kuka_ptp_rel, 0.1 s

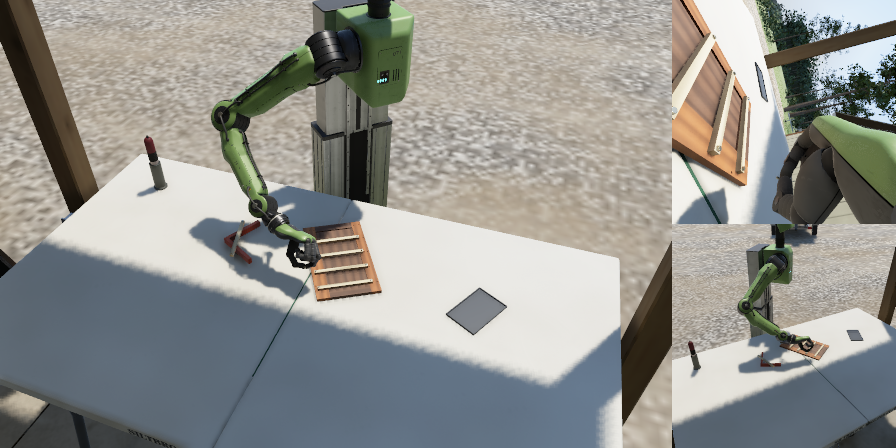R joints -38 51 98 16 -3, 376 -373 78, 70 -20 -69, 54 78 32, 0, tips 18 40 106, 20 52 108, 6 44 68, -10 41 61. Torso joints 764. Base. Camera 1429 -744 1197, -70 31 -65, 41 91 -1

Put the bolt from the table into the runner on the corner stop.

PTP_REL {A1 0.00, A2 -0.11, A3 -0.27, A4 0.03, A5 0.05}
GRIP(0.2)
